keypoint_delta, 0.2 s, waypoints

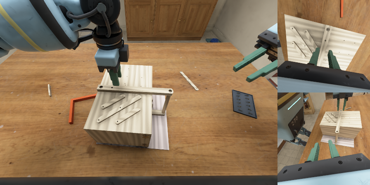R 275 200 228, -78 57 -27, -33 -1 94, 31. L -73 272 278, 0 100 1, 8 -1 100, 29. Base. Camera 498, 0 78 62, 100 0 0

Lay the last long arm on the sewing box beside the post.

R500500501 L500500500500500500499500500 B547535500
